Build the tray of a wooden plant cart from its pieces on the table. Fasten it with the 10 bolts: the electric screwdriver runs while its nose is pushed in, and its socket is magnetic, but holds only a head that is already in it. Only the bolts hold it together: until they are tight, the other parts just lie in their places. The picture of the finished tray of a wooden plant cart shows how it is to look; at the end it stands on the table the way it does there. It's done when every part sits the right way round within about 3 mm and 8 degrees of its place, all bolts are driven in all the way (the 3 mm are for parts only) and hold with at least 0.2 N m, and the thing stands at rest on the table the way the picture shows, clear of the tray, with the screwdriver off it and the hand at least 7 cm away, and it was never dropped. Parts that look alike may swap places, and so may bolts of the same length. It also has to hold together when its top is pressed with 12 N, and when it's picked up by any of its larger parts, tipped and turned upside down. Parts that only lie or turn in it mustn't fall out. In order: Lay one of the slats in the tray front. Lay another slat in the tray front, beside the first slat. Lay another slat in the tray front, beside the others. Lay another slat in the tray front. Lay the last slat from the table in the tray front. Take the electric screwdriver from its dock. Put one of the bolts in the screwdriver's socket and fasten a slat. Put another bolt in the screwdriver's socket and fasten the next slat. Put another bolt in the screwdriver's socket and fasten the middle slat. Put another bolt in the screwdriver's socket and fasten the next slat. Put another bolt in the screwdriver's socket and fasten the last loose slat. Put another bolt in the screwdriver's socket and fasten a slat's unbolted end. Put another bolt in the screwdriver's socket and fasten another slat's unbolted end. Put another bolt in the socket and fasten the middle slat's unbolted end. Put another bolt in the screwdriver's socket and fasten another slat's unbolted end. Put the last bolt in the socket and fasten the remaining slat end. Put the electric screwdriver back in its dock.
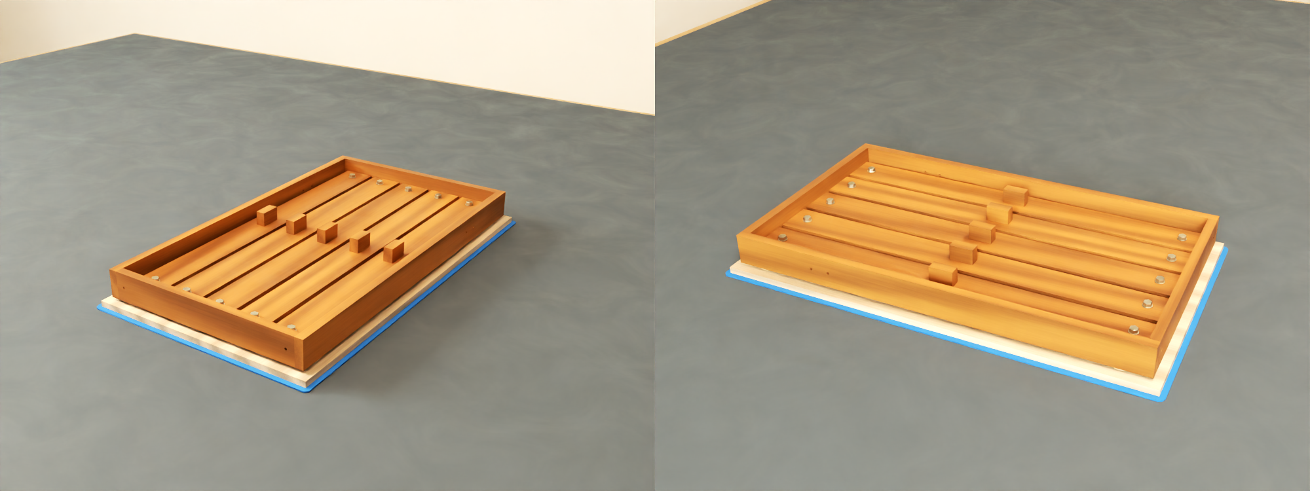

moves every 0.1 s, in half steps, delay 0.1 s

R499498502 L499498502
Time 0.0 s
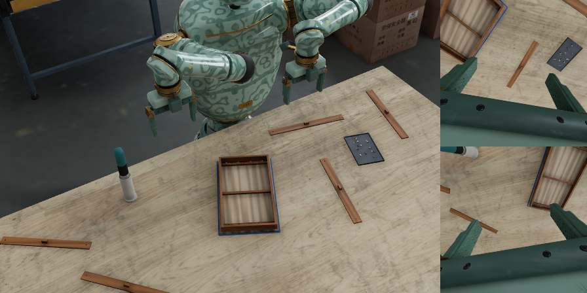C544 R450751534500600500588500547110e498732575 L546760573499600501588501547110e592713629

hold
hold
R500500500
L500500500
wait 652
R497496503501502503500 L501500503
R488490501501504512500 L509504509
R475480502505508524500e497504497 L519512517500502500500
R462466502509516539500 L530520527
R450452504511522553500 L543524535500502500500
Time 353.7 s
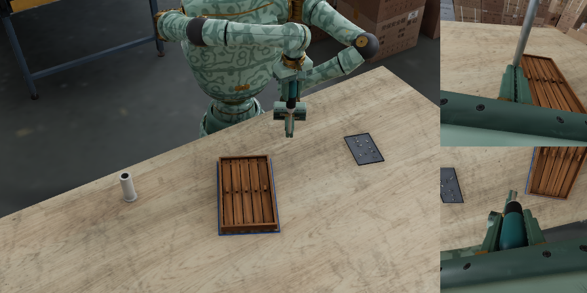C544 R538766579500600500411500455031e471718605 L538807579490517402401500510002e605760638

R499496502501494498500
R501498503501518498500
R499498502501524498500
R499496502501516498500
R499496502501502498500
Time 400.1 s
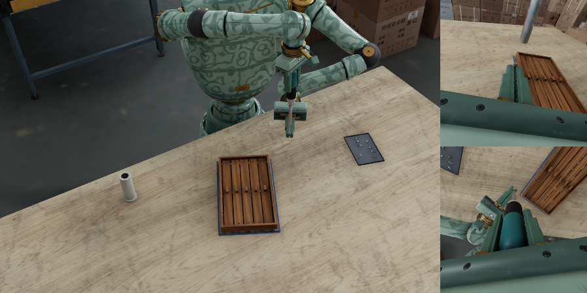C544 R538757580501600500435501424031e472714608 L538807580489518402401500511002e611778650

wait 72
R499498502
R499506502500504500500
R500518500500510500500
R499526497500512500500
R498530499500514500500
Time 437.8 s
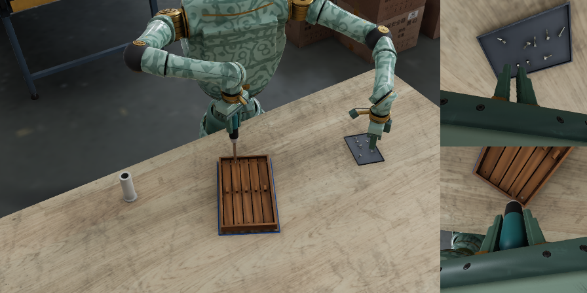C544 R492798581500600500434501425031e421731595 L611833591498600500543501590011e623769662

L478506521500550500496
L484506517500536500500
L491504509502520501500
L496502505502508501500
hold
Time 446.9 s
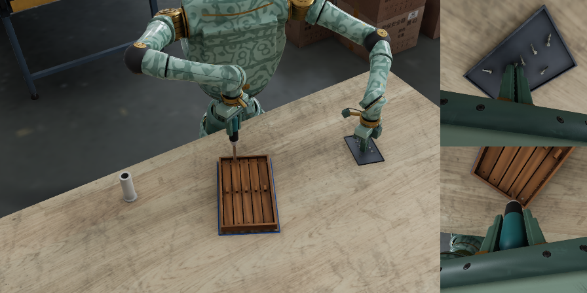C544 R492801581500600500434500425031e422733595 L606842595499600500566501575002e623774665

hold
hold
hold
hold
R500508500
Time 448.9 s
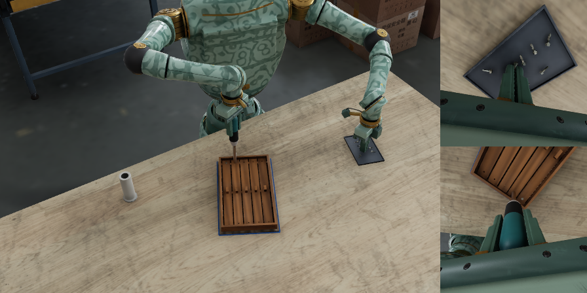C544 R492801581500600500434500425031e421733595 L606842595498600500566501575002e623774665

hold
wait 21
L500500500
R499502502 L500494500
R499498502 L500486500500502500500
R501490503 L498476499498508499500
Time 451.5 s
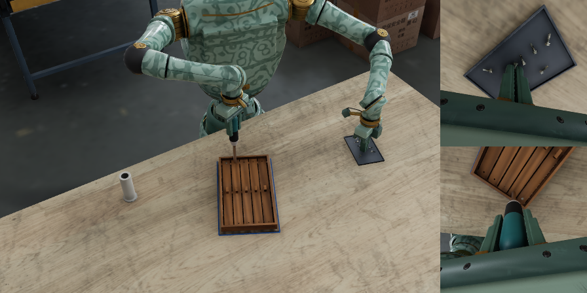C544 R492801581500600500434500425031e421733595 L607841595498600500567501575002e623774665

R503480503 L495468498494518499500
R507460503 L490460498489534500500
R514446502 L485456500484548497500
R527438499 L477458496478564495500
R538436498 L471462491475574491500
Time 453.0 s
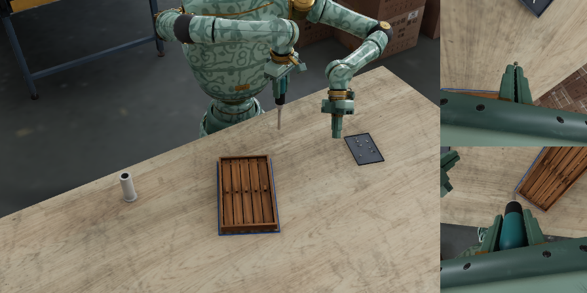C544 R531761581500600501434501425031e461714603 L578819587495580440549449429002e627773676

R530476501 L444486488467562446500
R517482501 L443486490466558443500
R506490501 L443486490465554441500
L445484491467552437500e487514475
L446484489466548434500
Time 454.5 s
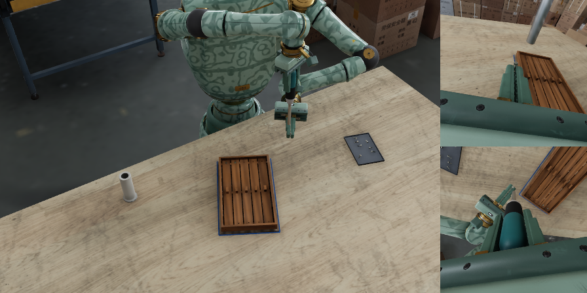C544 R537757580501600500434501425031e471713608 L538807579489519402401497510002e612783655

hold
hold
hold
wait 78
R499500502500504500500
R500508500500516500500
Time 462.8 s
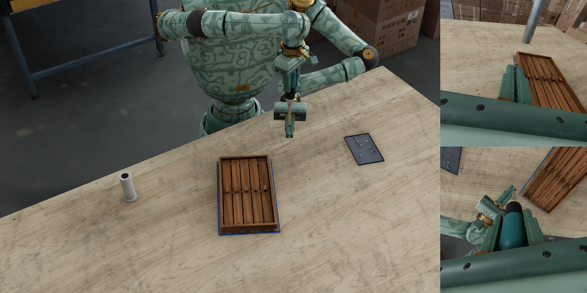C544 R537757580501600500434501425031e471713608 L538807579489518402401499511002e611783654

R501518498500526500500
R499526497500534500500
R499526497500536500500
R501520498500524500500 L500498500498500499500
R502512501500512500500
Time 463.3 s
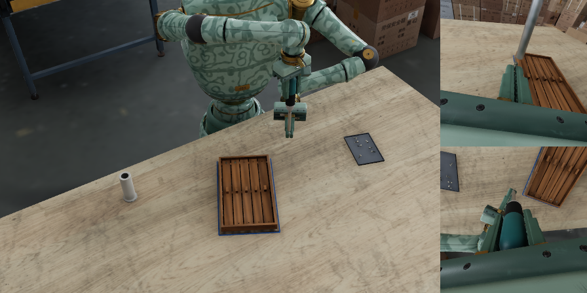C544 R537764579500600500416501446031e470716606 L538807579489518402401499511002e611783654

R500510500 L499498502
R500506500498498499500
R499502502498490499500
R499500502500482500500
R499498502500478500500
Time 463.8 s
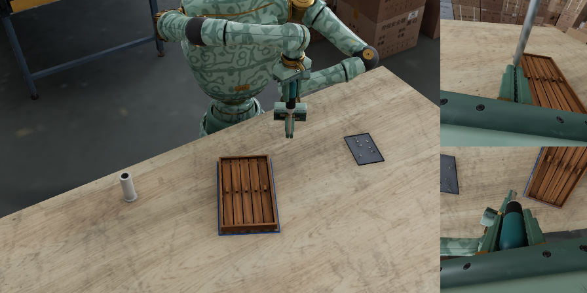C544 R538766579501600500417501444031e470718605 L538807579489518402401500511002e611784654

R499498502500480500500
R499498502500496500500
R499498502500510500500
R499498502500510500500
hold
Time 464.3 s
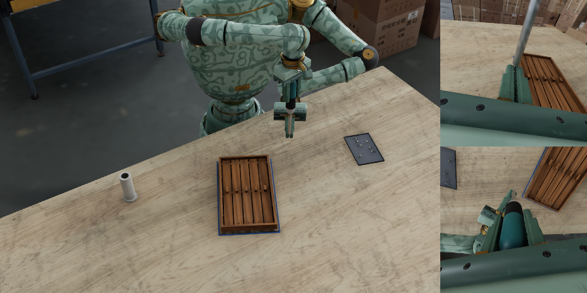C544 R538766579501600500420501439031e470718605 L538807579489518402401499511002e611784654

hold
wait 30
L499498502500500500514
L499498502500500500506
L499500502500500500495
hold
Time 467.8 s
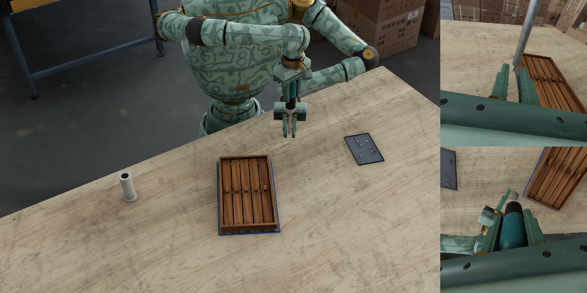C544 R538766579501600500420501440031e470718605 L538807579489518402401500511007e611783654

R501494503 L499500502500500500497
R500490500
R500484500
R499478502
R499474502
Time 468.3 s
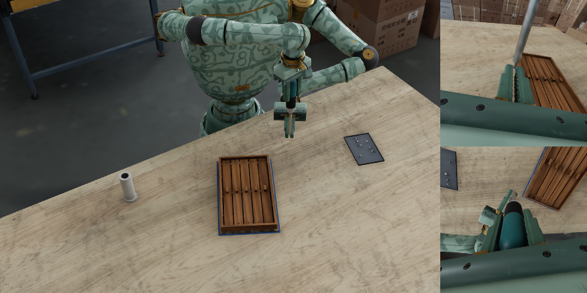C544 R538765579501600500420501440031e470717606 L538807579489518402401499511005e611784654

R499476502
R499482502
R500490500
L500498500
hold
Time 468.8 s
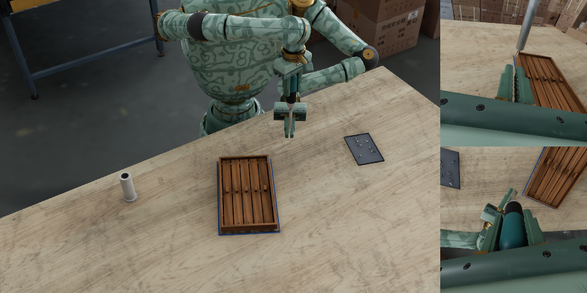C544 R538760579501600500420501440031e471715607 L538807579489518402401499511005e611784654

hold
hold
hold
hold
hold
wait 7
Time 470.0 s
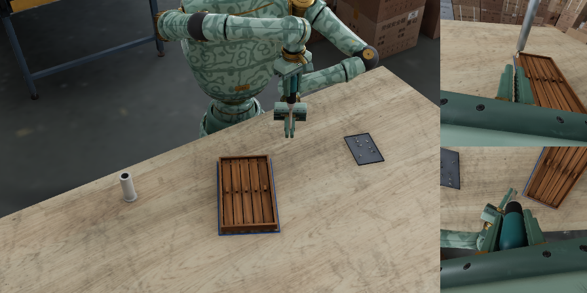C544 R538760579501600500420501440031e471715607 L538807579489518402401499511005e611783654

hold
hold
hold
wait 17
R495500502 L501500507501500503500
R486508502 L505500513502498505500
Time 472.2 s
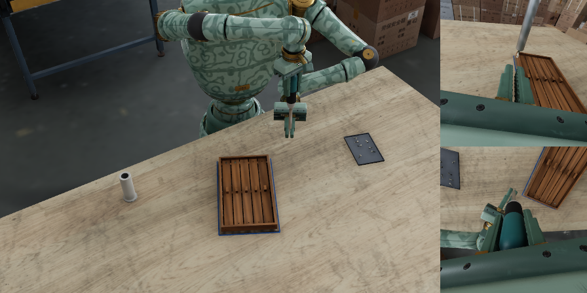C544 R538760579501600500420501440031e471715607 L538807579489518402401499511005e611783654

R472518505 L510502516507494514500
R458528505 L519504515512492527500
R447538505 L531506509515486544500e521498527
R438546505 L540510505521480560500
R431552506 L547512499527474571500
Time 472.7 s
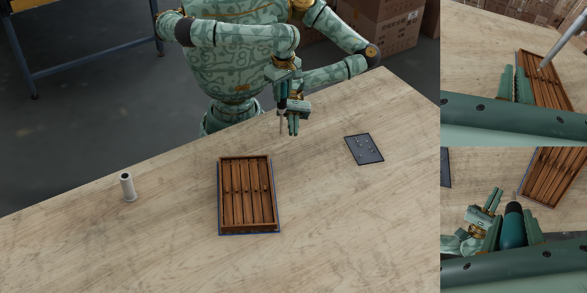C544 R529767580501600500420501440031e459717602 L543808583491524403403477503005e615784659

R430552506 L550514492530468575500
R427556507 L553514489530464579500
R425554506 L554512492528460579500e517490525
R434548505 L553512493528456574500
R447540507 L553510493527452571500
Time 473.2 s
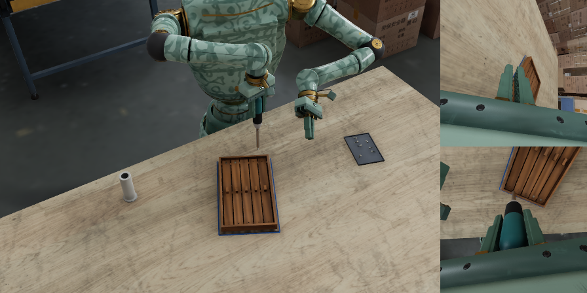C544 R509783581501600500420501440031e438724595 L557812581496546411448423463005e620783668

R460530506 L555512494527448571500
R472518505 L554512496526444569500
R484510502 L555512499526440564500
R495502502 L555510500525438562503e507488503
R499498502 L555510500523434561500
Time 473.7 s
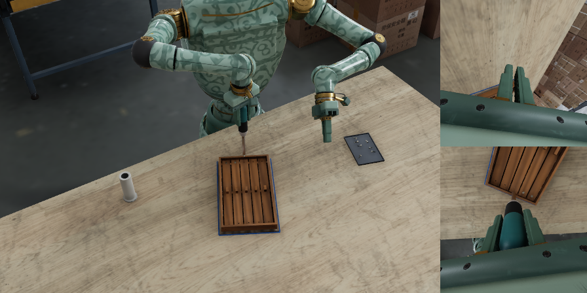C544 R499792582501600500420501440031e428728595 L572816579500567426530429436005e622782671

L555510500521432556504
L554512502523428552500
L554512507522424549500
L554512511521422547500
L555512514520420544500
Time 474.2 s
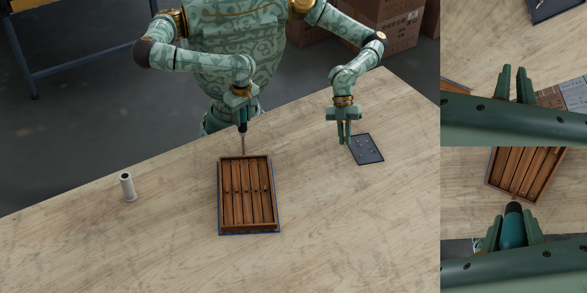C544 R499792582501600500420501440031e428728595 L586819579504583444592475470011e623780671

L554512516518418539500
L554514518518416532500
L553516519517414530500
L549520522516412527500
L548522526516412523500
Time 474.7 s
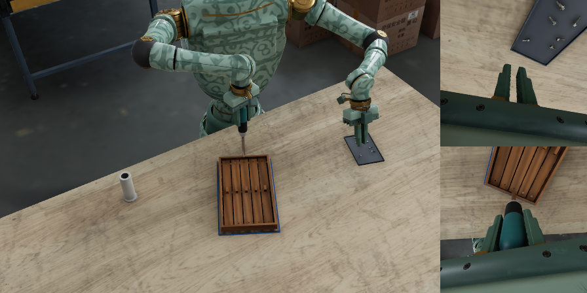C544 R499792582501600500420501440031e428728595 L601823583508594466589509546011e623778669

L541522530515412516500
L535524533515410511500
L529528537514410508500
L526526536513418506500
L518522532509432504500
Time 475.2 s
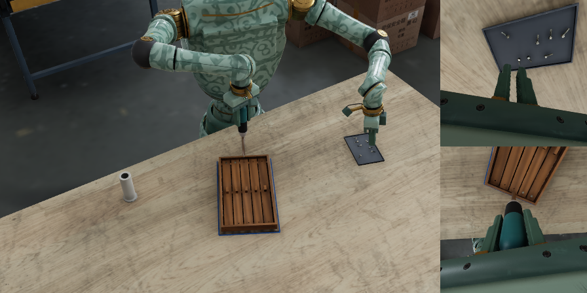C544 R499792582501600500420501440031e428728595 L612830591512599491521507598011e623777668

L511518525508450501500
L507512519506466501500
L504506511503480499500
hold
L499498502
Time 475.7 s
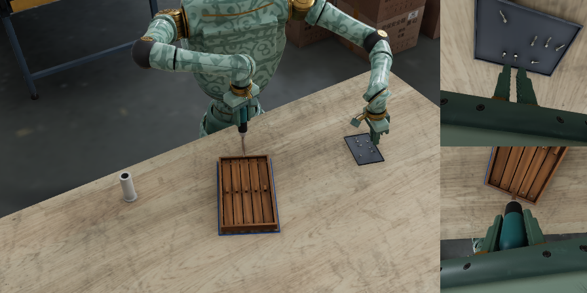C544 R499792582501600500420501440031e428728595 L616835597512599503477499597011e623776667

L499498502500500500500
hold
hold
hold
hold
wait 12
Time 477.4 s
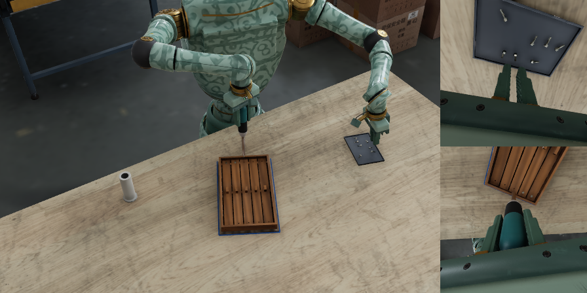C544 R499792582501600500420501440031e428728595 L616835597512599504477499597011e623776667

hold
hold
hold
hold
hold
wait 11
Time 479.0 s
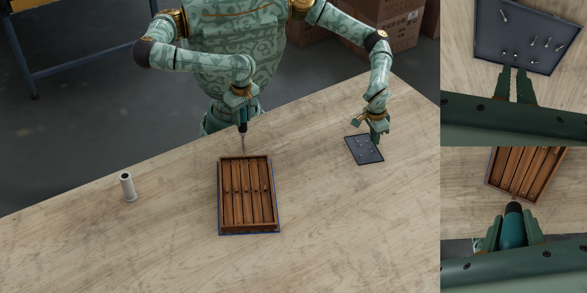C544 R499792582501600500420501440031e428728595 L616835597512599504477499597011e623776667

hold
hold
hold
hold
hold
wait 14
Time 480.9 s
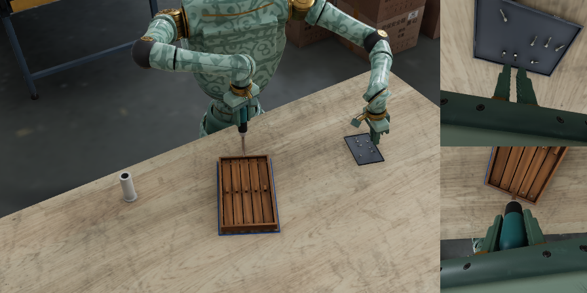C544 R499792582501600500420501440031e428728595 L616835597512599504477499597011e623776667

hold
hold
hold
hold
hold
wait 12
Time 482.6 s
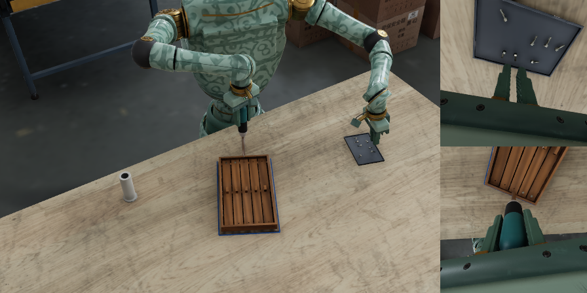C544 R499792582501600500420501440031e428728595 L616835597512599504477499597011e623776667

hold
hold
hold
hold
hold
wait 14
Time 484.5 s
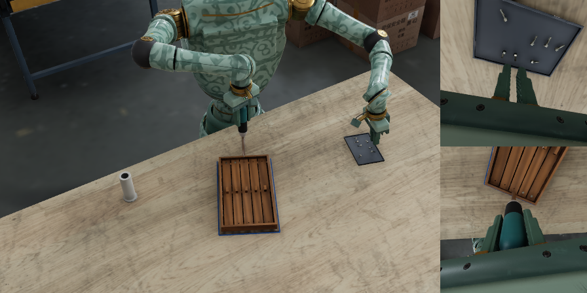C544 R499792582501600500420501440031e428728595 L616835597512599504477499597011e623776667

hold
hold
R500506500 L500504500498502504500
R499518497 L498510499498504510500
R499522497 L500518500498506514500
R498518499 L499524502496506518500
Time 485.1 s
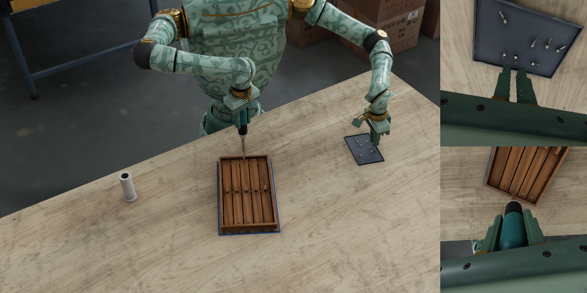C544 R499795582501600500420501440031e428729594 L616837597507600502479499598011e623777668

R500512500 L499522502495504515500
R500508500 L499518502
R499504502 L500512500
R499500502 L500508500
L499504502
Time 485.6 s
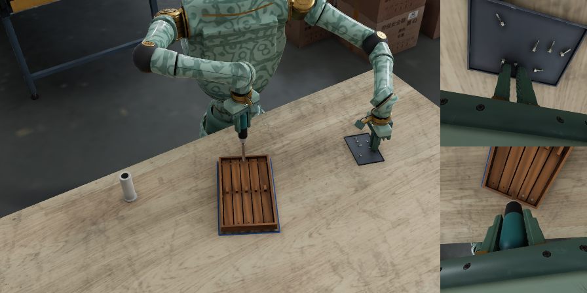C544 R499798581501600500420501440031e428731594 L616842597499600500481500598011e623779669

hold
hold
L499502502500500500497
L499502502500500500497
L499502502502500501497
hold
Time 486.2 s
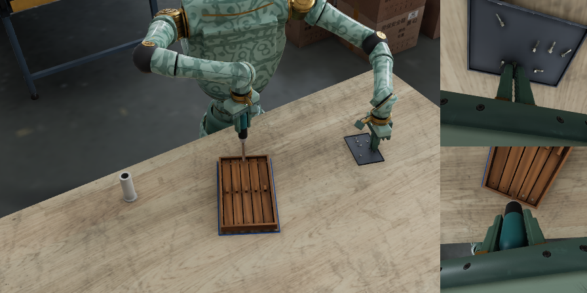C544 R499798581501600500420501440031e428732594 L616842597499600500481500598006e623780670

L500502500499500502500
hold
hold
hold
hold
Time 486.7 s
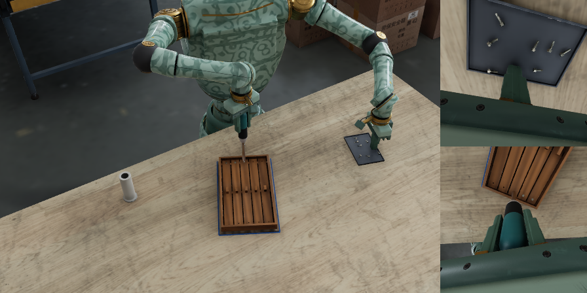C544 R499798581501600500420501440031e428731594 L616842597498600500481500598000e623780670

hold
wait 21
L500502500500500500510
hold
hold
hold
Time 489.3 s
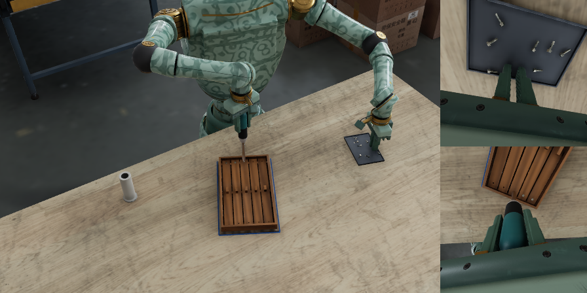C544 R499798581501600500420501440031e428731594 L616842597498600500481499598010e623780669

R500500500 L500500500
R500504500 L500496500
R500508500 L500488500
R499510502 L500480500
R499508502 L499478502
R499510502 L501478503
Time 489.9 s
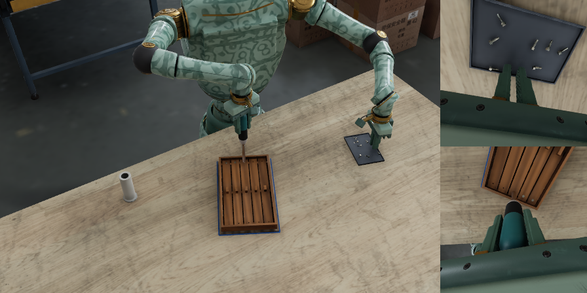C544 R499800581501600500420501440031e428732593 L616839597498600500481500598010e623779669

L500478500500500500504
L500482500
L500488500500500500497
R500508500
hold
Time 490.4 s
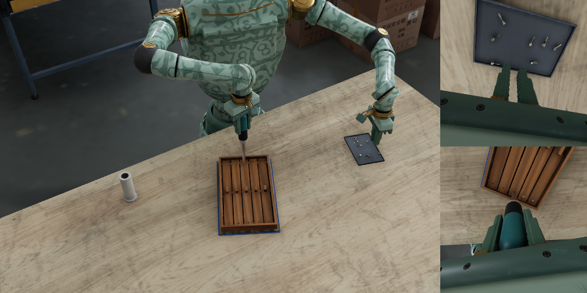C544 R499800581501600500420501440031e429733593 L616835597498600500481500598011e624777670

L500500500
hold
hold
hold
hold
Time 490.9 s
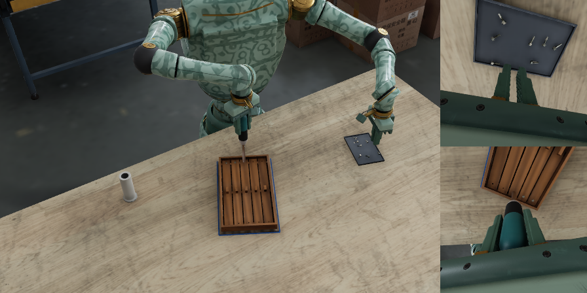C544 R499800581501600500420501440031e429733593 L616835597498600500481500598011e624777670

hold
hold
R497506501
hold
hold
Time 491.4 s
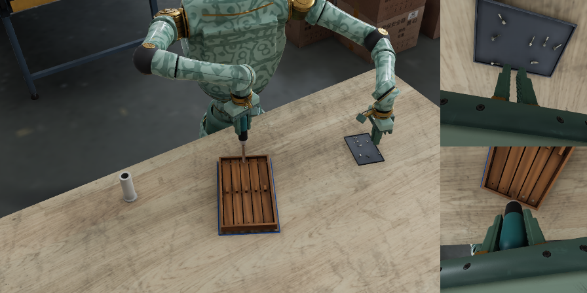C544 R499800581501600500420501440031e428733593 L616835597498600500481500598011e624777670

R500506500
hold
R499506502
hold
hold
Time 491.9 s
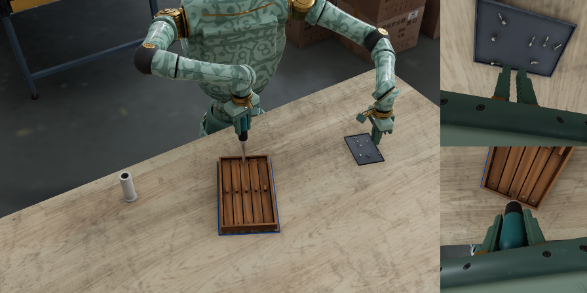C544 R499801581501600500420501440031e429733593 L616835597498600500481500598011e624777670

hold
hold
R499508502
hold
hold
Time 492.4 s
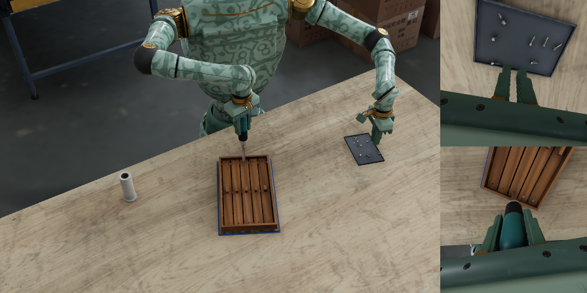C544 R499801581501600500420501440031e429733593 L616835597498600500481500598011e624777670

hold
hold
hold
hold
R498506499
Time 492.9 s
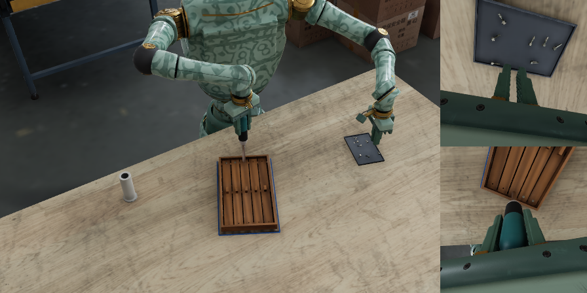C544 R499801581501600500420501440031e429733593 L616835597498600500481500598011e624777670

hold
hold
hold
R499506502
hold
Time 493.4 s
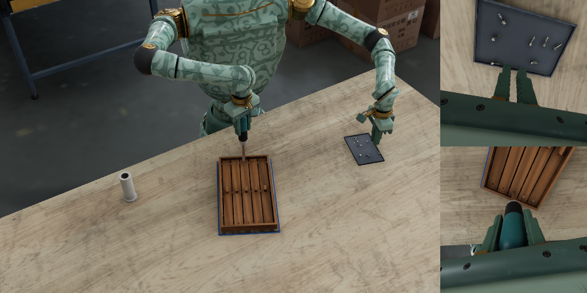C544 R499801581501600500420501440031e428733593 L616835597498600500481500598011e624777670

hold
hold
hold
hold
hold
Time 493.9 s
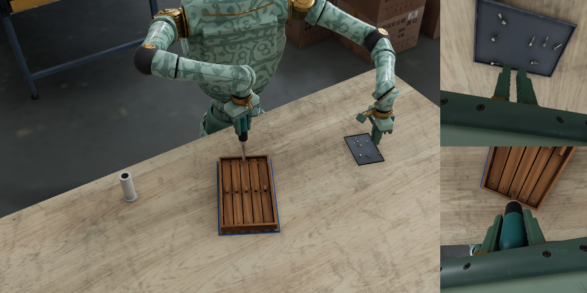C544 R499801581501600500420501439031e429733593 L616835597498600500481500598011e624777670

hold
hold
hold
hold
hold
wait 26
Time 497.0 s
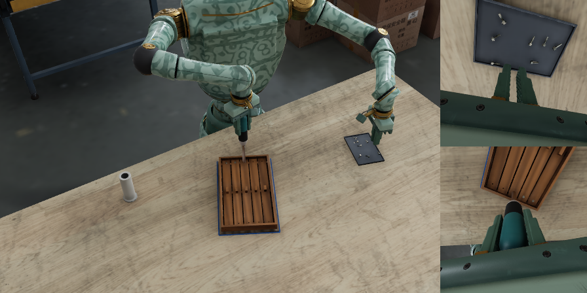C544 R499801581501600500420501440031e429733593 L616835597498600500481500598011e624777670

hold
hold
hold
hold
hold
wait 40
